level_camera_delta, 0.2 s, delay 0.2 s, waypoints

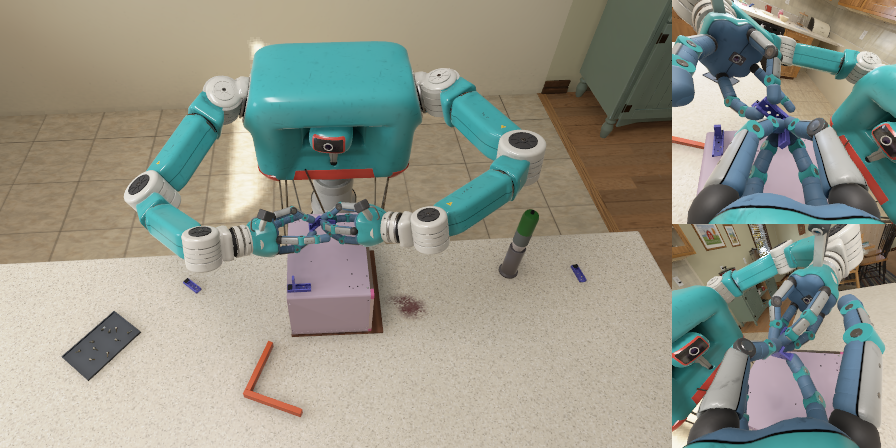R -58 788 668, 90 18 39, 5 86 -50, 13, tips 0 -13 123, 75 0 121, 0 13 124, -75 0 122. L -24 796 687, -90 27 33, -8 -87 49, 4, tips 0 9 123, 6 0 122, 0 -9 124, -6 0 124. Base. Camera 1088, -1 76 65, 100 1 0

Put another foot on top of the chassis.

R500499500500500500505t500497500i501500500m500503500r500500500 L500499500500500500496t500485490i480500486m500524484r524500483 B500500500
